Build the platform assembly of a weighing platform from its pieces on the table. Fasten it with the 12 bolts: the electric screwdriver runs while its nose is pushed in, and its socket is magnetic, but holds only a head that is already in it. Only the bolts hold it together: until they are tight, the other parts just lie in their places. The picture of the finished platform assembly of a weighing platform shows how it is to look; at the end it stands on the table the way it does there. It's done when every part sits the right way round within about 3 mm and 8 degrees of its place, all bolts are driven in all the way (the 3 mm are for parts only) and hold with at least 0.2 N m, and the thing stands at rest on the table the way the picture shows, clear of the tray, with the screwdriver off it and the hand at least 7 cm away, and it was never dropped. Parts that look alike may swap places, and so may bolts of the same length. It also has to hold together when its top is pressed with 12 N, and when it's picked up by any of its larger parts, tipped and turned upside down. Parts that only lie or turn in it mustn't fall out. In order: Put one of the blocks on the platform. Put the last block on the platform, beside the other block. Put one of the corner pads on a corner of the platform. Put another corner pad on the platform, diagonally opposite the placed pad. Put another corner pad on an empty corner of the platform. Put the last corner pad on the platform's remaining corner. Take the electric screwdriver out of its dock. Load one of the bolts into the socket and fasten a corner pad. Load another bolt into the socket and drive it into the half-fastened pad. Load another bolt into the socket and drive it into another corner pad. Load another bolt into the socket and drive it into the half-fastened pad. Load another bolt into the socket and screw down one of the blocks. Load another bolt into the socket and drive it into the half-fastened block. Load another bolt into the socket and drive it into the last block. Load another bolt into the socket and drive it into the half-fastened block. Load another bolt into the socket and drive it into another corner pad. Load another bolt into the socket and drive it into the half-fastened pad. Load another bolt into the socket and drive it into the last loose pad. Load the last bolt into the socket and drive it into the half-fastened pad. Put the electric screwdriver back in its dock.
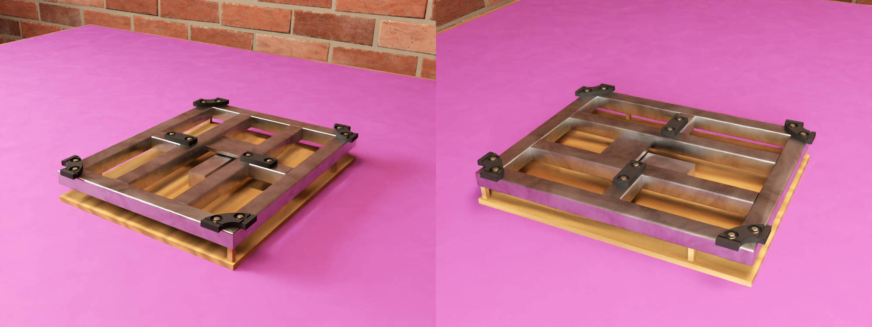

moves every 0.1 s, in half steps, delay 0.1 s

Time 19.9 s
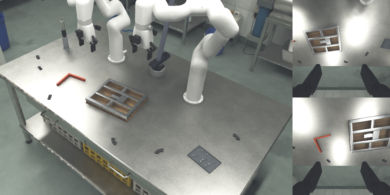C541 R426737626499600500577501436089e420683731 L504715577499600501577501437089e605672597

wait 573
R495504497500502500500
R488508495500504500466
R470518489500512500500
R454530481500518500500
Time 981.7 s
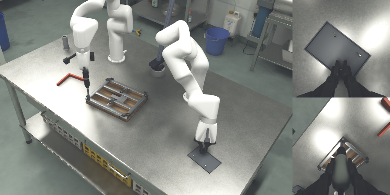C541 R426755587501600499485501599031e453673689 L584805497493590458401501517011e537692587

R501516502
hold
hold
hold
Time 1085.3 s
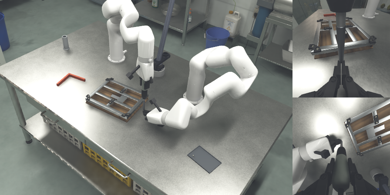C541 R508751561501600499450501587031e472690661 L511799558434540563569500572002e624707554

R500498500498560501500
R500500500500558500500
R500500500500558500500
R500500500500560500500
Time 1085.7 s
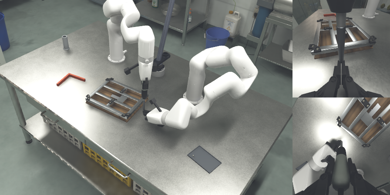C541 R508751561500600499494501600031e473690662 L511799559434540563569500572002e624707554

R500496500498560501500
R500496500498558501500
R500496500500558500500
R500498500500534500500
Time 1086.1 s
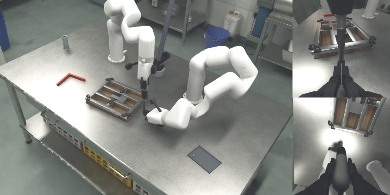C541 R508751561500600498538502593031e475690663 L511799559434540563569500572002e624707554

R501500502500504500500
R501500502500492500500
hold
R500500500500486500500
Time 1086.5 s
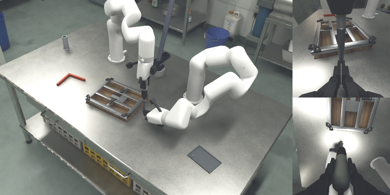C541 R508751561500600498544502590031e475690663 L511799559434540563569500572002e624707554

R500500500500470500500
R500500500500462500500
R500500500500460500500
R500500500500460500500 L500498500
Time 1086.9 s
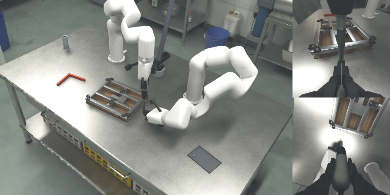C541 R508751561500600498523502597031e474690663 L511799559434540563569500572002e624707554

R500500500500458500500
R500500500500458500500
R500502500500460500500
hold
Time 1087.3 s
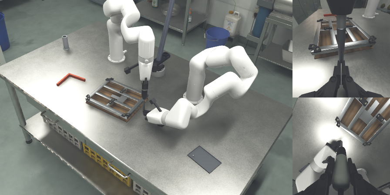C541 R508751561500600498491502600031e473690662 L511799559434541563569500572002e624707555

R500502500500502500500
hold
R498502501500504500500
hold
